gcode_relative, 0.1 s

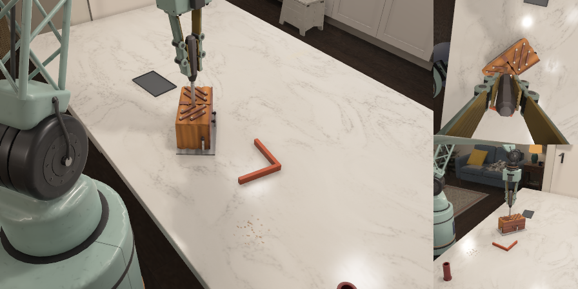R 569 -94 249, -2 -6 -100, 85 -52 2, 28. Base. Camera -384 -426 822, 73 20 -65, 26 -97 0

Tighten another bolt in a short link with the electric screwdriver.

G91 G1 X0.0 Y0.0 Z-0.5 A0.0 B0.0 C0.0 S0.2
